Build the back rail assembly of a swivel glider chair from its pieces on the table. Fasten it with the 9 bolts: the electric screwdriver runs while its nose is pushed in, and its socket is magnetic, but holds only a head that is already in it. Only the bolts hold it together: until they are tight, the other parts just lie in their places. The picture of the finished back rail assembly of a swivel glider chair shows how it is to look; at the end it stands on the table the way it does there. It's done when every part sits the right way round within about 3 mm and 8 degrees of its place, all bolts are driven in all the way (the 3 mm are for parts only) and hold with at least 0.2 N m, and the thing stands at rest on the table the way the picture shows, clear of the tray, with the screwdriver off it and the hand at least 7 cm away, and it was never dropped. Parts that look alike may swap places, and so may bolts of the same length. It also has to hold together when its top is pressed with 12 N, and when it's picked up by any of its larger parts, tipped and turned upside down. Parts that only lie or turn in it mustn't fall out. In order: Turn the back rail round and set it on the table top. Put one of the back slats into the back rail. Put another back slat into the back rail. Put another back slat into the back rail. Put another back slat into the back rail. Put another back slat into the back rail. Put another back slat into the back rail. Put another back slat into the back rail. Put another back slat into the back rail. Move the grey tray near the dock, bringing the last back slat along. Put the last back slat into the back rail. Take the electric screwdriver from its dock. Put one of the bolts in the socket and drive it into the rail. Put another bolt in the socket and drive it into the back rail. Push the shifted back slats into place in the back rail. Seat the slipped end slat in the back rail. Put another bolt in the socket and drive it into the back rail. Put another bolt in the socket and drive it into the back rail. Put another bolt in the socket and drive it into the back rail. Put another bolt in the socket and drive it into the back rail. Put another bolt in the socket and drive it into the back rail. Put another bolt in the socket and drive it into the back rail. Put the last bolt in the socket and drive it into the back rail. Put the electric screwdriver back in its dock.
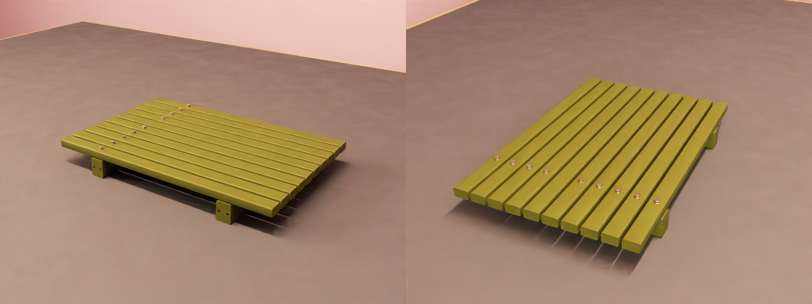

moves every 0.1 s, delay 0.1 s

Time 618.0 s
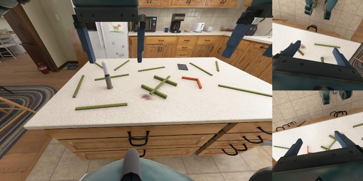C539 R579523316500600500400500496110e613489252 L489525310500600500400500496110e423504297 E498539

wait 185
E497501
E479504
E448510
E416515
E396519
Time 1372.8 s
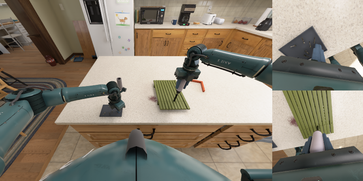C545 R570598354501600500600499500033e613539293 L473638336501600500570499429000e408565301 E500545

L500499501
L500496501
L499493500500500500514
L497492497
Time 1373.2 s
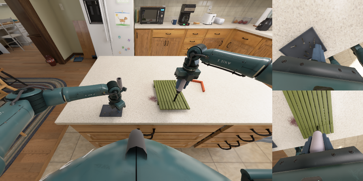C545 R570598354501600500600499500033e613539293 L473636337501600500570499429000e408565301 E500545

L493493494500500501500
L492495493
L493496494
L496497497
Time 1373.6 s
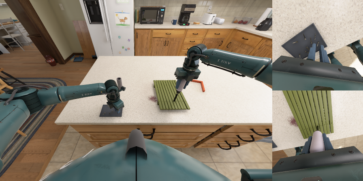C545 R570598354501600500600499500033e613539293 L470634334500600500570500429014e405563300 E500545

hold
hold
hold
L500501500
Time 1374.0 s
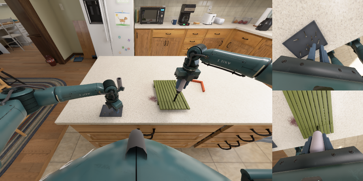C545 R570598354501600500600499500033e613539293 L470633334500600500570500429014e404563299 E500545

hold
hold
hold
hold
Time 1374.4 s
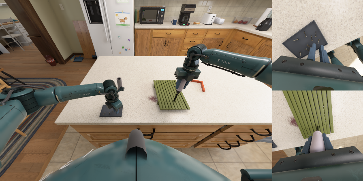C545 R570598354501600500600499500033e613539293 L470633333500600500570500429014e404563299 E500545

hold
hold
hold
hold
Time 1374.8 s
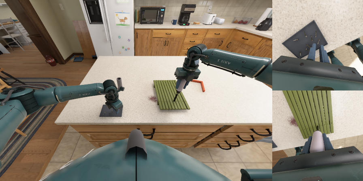C545 R570598354501600500600499500033e613539293 L470633333500600500570500429014e404563299 E500545

hold
hold
hold
hold
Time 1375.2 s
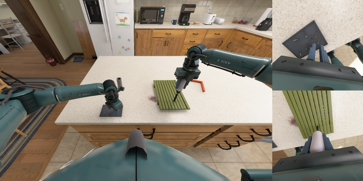C545 R570598354501600500600499500033e613539293 L470633333500600500570500429014e404563299 E500545

hold
hold
hold
hold
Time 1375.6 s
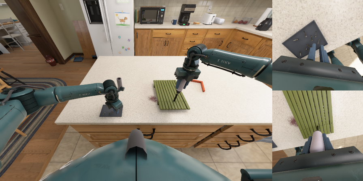C545 R570598354501600500600499500033e613539293 L470633333500600500570500429014e404563299 E500545

hold
hold
hold
hold
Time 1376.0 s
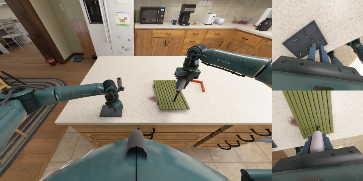C545 R570598354501600500600499500033e613539293 L470633333500600500570500429014e404563299 E500545

hold
hold
hold
hold
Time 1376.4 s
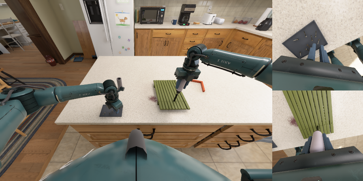C545 R570598354501600500600499500033e613539293 L470633333500600500570500429014e404563299 E500545

hold
hold
hold
hold
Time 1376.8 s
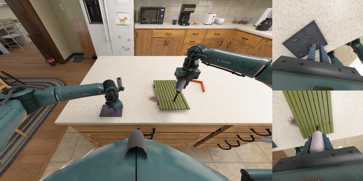C545 R570598354501600500600499500033e613539293 L470633333500600500570500429014e404563299 E500545

hold
hold
hold
hold
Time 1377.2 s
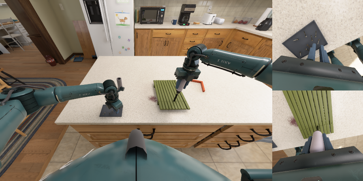C545 R570598354501600500600499500033e613539293 L470633333500600500570500429014e404563299 E500545

hold
hold
hold
hold
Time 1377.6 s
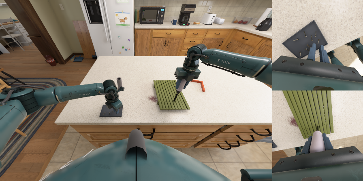C545 R570598354501600500600499500033e613539293 L470633333500600500570500429014e404563299 E500545

hold
hold
hold
hold
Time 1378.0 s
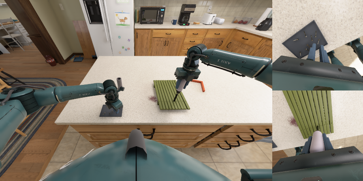C545 R570598354501600500600499500033e613539293 L470633333500600500570500429014e404563299 E500545

hold
hold
hold
hold
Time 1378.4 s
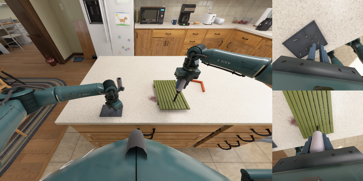C545 R570598354501600500600499500033e613539293 L470633333500600500570500429014e404563299 E500545

hold
hold
hold
hold
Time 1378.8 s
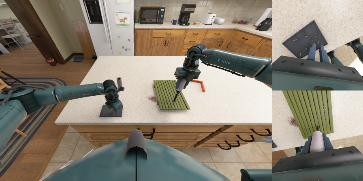C545 R570598354501600500600499500033e613539293 L470633333500600500570500429014e404563299 E500545

hold
hold
hold
L500503501500500500495
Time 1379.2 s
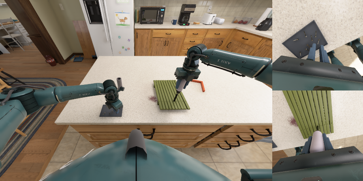C545 R570598354501600500600499500033e613539293 L470633333500600500570500429014e404563299 E500545

L501509502
L502514502
L501513501
L501510501
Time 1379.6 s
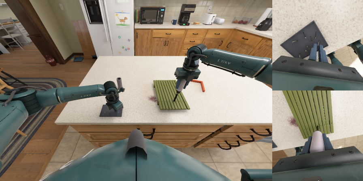C545 R570598354501600500600499500033e613539293 L470637334500600500570500429008e405565299 E500545

L501508500
L501506500
L500503500
L500502500500500500492
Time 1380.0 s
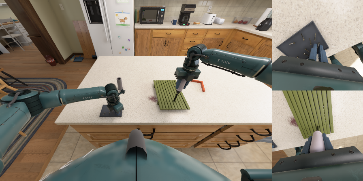C545 R570598354501600500600499500033e613539293 L470639334500600500570500429008e406566299 E500545

hold
hold
hold
hold
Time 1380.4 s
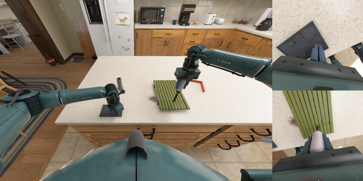C545 R570598354501600500600499500033e613539293 L470639334500600500570500429002e406566299 E500545

hold
hold
hold
hold
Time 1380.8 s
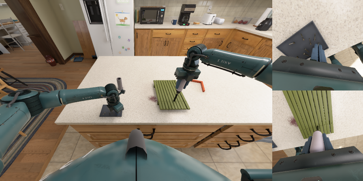C545 R570598354501600500600499500033e613539293 L470639334500600500570500429002e406566299 E500545

hold
hold
hold
hold
